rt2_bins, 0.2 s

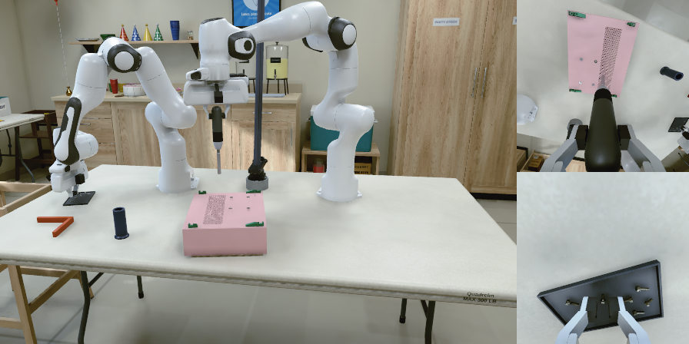R 250 -741 28, 0 0 -100, -100 1 0, 12. L 481 -39 405, 0 0 -100, 34 -94 0, 32. Camera 1748 316 617, -94 -17 -29, -17 99 -1

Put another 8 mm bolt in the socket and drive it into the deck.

0 127 128 124 128 128 128 228 128 128 128 128 128 128 254
